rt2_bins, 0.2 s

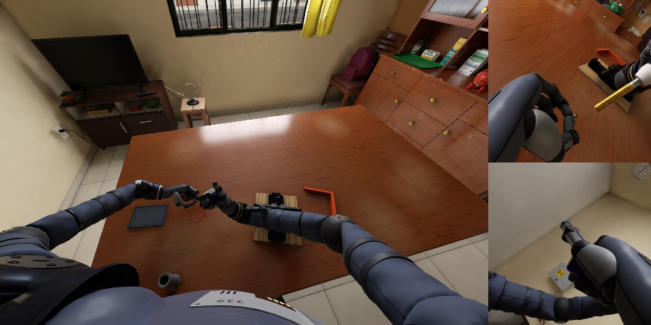R 308 175 256, -70 52 48, 71 45 55, 0, tips 64 96 78, 21 35 77, 5 33 71, -11 31 66, -27 37 70. L 386 261 76, -43 -78 -45, -88 47 3, 0, tips 18 -41 105, 19 -54 107, 7 -45 63, -10 -43 56, -22 -42 51. Base. Head 9 50. Camera 126 13 705, 63 10 -77, 16 -99 0

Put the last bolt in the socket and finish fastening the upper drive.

0 128 128 127 128 128 128 255 128 128 128 128 128 128 128 128 128 128 128 128 128 128 128 125 120 128 123 131 134 255 128 128 128 128 128 128 128 128 128 128 128 128 128 128 128 128 128 128 128 128
